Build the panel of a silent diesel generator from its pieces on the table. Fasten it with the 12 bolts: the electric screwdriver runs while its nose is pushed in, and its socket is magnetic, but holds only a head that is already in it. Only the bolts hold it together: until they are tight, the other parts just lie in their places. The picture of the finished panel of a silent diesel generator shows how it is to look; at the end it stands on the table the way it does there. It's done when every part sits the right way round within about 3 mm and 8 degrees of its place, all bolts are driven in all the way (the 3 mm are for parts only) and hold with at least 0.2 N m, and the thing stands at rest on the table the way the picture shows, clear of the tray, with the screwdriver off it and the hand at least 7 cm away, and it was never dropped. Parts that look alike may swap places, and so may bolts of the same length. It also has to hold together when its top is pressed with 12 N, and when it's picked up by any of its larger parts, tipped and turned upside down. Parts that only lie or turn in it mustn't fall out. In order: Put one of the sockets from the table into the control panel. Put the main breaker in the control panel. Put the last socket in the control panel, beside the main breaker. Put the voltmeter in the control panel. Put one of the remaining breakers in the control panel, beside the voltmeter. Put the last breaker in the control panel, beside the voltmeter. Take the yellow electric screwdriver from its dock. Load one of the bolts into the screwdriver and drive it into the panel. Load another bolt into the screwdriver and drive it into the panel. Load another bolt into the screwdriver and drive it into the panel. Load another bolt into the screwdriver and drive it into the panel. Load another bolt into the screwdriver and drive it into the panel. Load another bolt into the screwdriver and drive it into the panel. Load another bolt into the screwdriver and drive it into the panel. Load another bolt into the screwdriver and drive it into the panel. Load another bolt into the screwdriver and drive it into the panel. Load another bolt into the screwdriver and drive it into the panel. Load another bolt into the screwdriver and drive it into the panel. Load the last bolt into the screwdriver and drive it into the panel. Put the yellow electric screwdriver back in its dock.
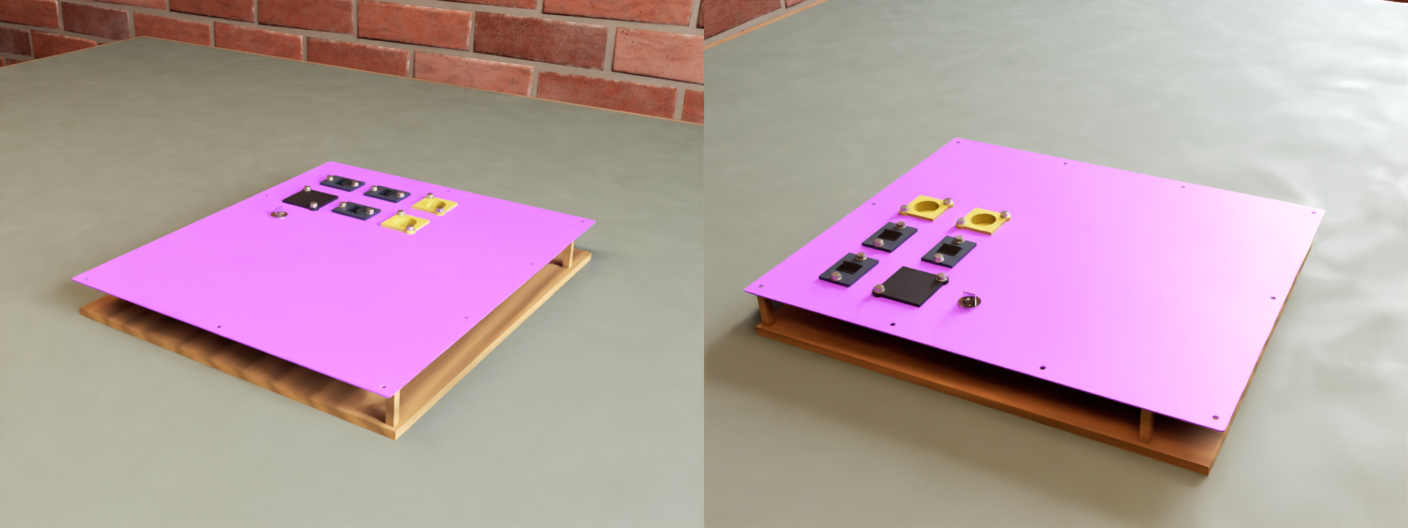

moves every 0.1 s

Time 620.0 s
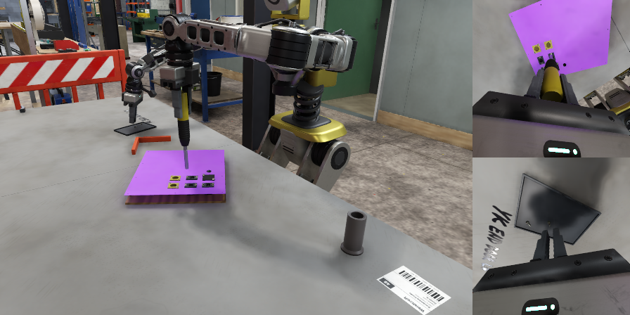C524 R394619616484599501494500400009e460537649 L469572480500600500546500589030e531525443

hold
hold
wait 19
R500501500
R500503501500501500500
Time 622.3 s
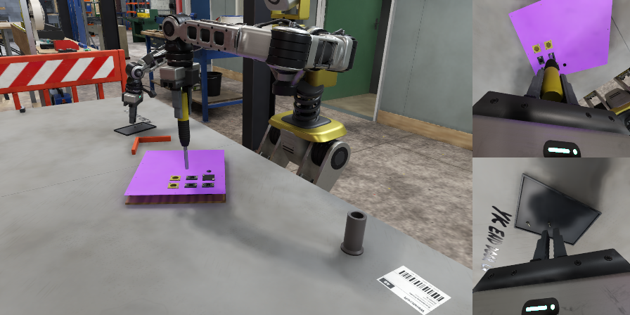C524 R394620616484599501493500400009e460537649 L469572480500600500546500589030e531525443

R500506501500502500500
R500509500500502500500
R500510500500502500500
R500509500500502500500
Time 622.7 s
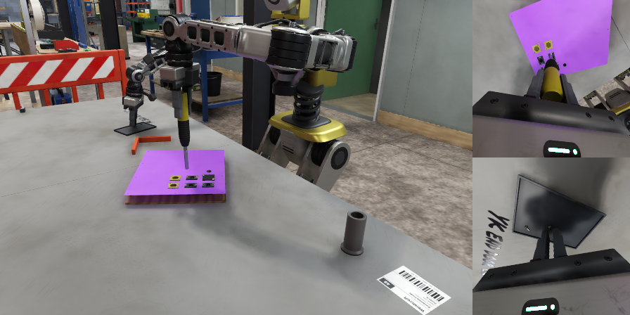C524 R394624616484599502490500400009e459538648 L469572480500600500546500589030e531525443

R500506501
R501503501500501500500
R500501500
hold
R500501500
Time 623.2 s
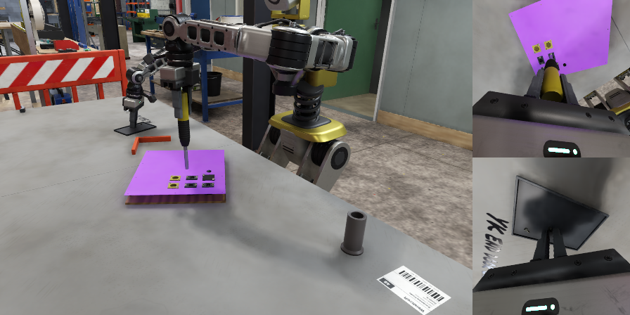C524 R395625616484599502489500401009e459538648 L469572480500600500546500589030e531525443

R500501500500500500491
hold
hold
hold
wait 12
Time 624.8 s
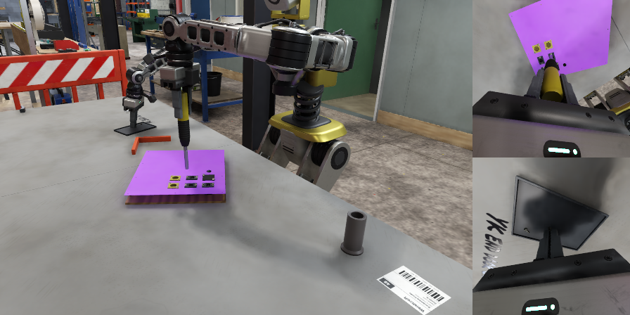C524 R395625616484599502489500401002e459538648 L469572480500600500546500589030e531525443

R500499500 L499497502
R500494500 L498494506
R501486499499500500500 L494488513
R503478497 L490482520
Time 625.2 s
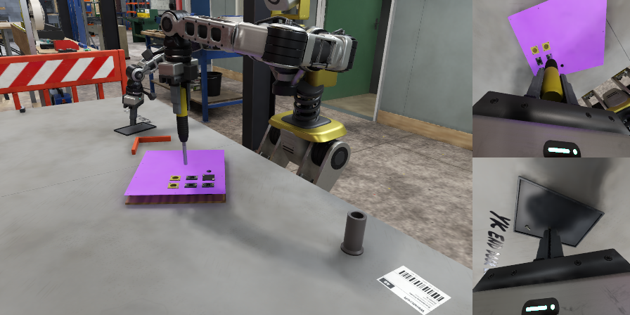C524 R395621616484599501489500401002e460538649 L467569484500600500546500589030e529524445

R506476490497502498500 L487478525
R510479479494504496500 L487477527
R517485468490505494500 L489481523
R524491459487507492500 L492487516
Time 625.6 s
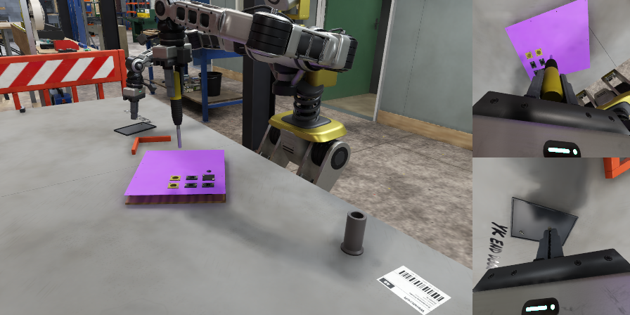C524 R400613606490599492483490402002e462536650 L462561494500600500546500589030e521519453

R528497453486508490500 L496494509
R529500449486508489500
R529500448486508489500
R529499449486508489500e492499492 L500499500
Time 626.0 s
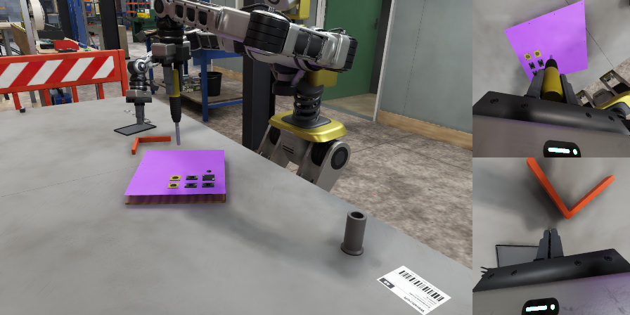C524 R412612584503596472468475409002e460537648 L462560495500600500546500589030e520518454

R529498449486508488500
R528497449486508488500 L500499500
R528498449487507487500
R527498449487507487500e487503484
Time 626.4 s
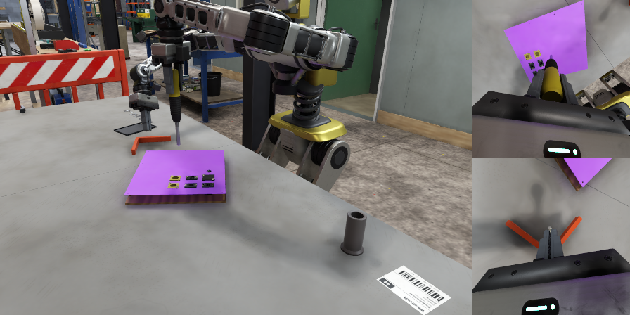C524 R423612565514588455455466418002e456538644 L462560495500600500546500589030e520518454

R527498449488507486500
R528498451488506486500
R529498452488506485500
R528497451489506485500
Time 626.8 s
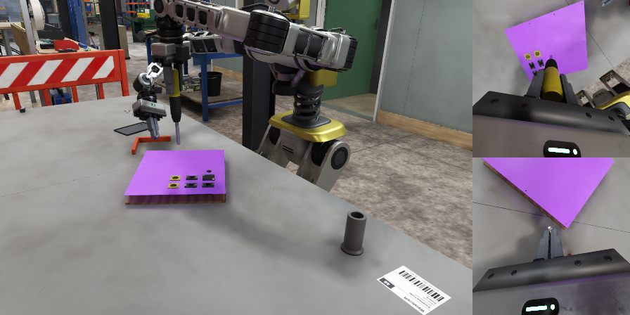C524 R436611541528573437438464431002e450541636 L462560495500600500546500589030e520518454

R527496451489505485500e488512476
R527496450489505485500
R527496451489505484500
R527495451490504484500
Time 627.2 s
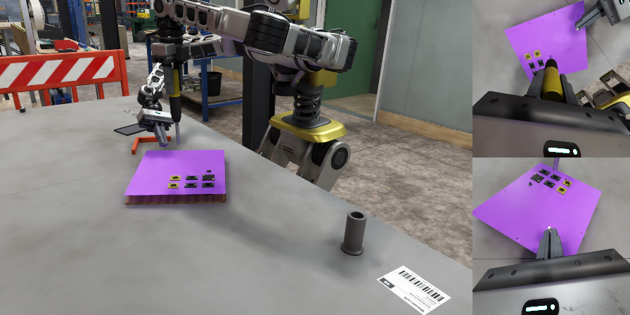C524 R447609520538554425425470441002e446548625 L462560495500600500546500589030e520518454

R525496455491503485500
R523497460492503486500
R519498469493502489500
R513499479495501493500
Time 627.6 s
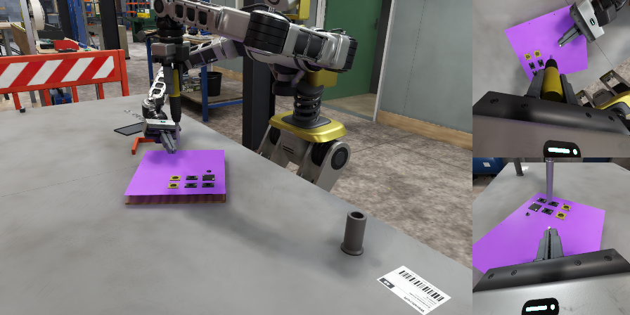C524 R456608504544538419419478446002e445558615 L462560495500600500546500589030e520518454

R507500488497501496500e499506491
R503500495
hold
hold
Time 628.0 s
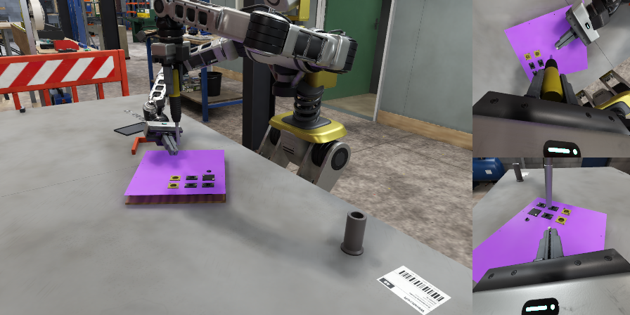C524 R458608502544536418418479447002e445560613 L462560495500600500546500589030e520519455

hold
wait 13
L499499503
L498500507
L498501511
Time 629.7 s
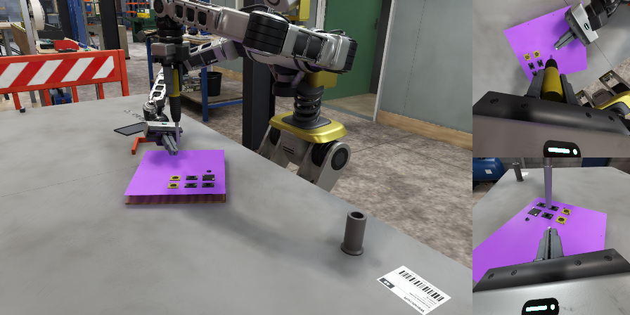C524 R458608502544536418418479447002e445560613 L461560496500600500546500589030e519519455

L498503513
L498504511
L499504508
L500502504
